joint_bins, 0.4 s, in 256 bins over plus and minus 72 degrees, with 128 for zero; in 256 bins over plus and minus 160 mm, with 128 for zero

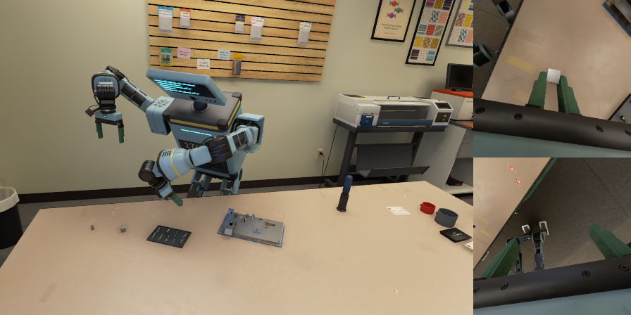R joints 11 128 36 116 126 -83 43, 416 -312 291, 0 0 -100, 0 -100 0, 110. L joints 126 0 -115 80 -62 98 28, 415 42 50, -40 43 -81, 73 69 0, 18. Torso joints 350. Base. Camera 1358 619 731, -88 -29 -38, -34 94 7

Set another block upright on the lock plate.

126 128 127 129 127 130 128 255 138 162 128 164 107 108 119 23 134 128 128 128
